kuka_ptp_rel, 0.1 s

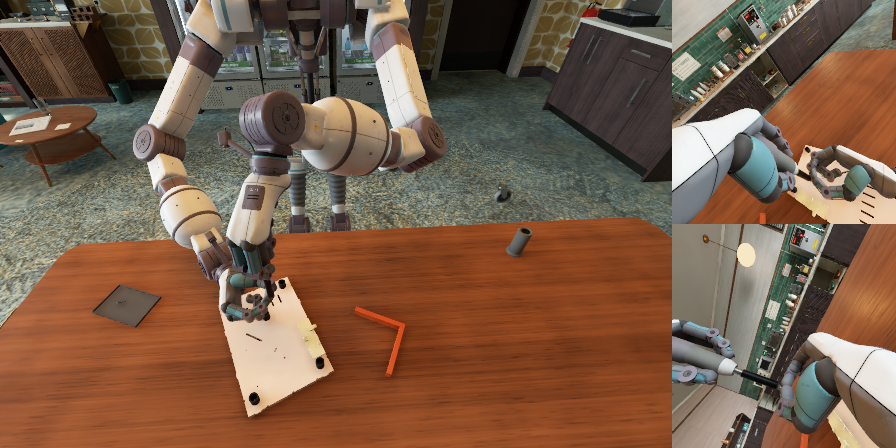R joints 37 38 -56 81 41 25 105, 738 -87 926, 26 94 21, 97 -25 -6, 0, tips 24 50 133, 28 66 135, 9 56 79. L joints 62 12 -49 94 26 -92 35, 739 -83 1053, -3 5 -100, -96 27 4, 17, tips 23 -38 152, 34 -80 154, 8 -70 152. Torso joints 554. Base. Camera 1112 38 1487, -73 3 -68, 5 100 -2

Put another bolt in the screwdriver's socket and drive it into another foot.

L: PTP_REL {A1 -0.08, A2 0.03, A3 -0.02, A4 0.01, A5 -0.04, A6 0.07, A7 0.00}
L: GRIP(1.8)
